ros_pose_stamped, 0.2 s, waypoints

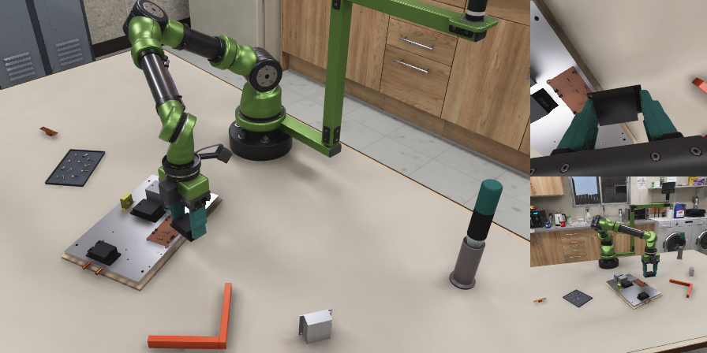R 378 212 77, 1 0 -100, -5 100 0, 54. Camera 781 890 757, -54 -60 -59, -74 67 0
pose: {position: {x: 0.3785, y: 0.2123, z: 0.0775}, orientation: {x: -0.024, y: 1.000, z: 0.000, w: 0.003}}
gripper: {position: 0.0539}

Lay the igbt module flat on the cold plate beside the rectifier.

pose: {position: {x: 0.4138, y: 0.1753, z: 0.0785}, orientation: {x: -0.072, y: 0.997, z: -0.003, w: 0.000}}
gripper: {position: 0.0440}
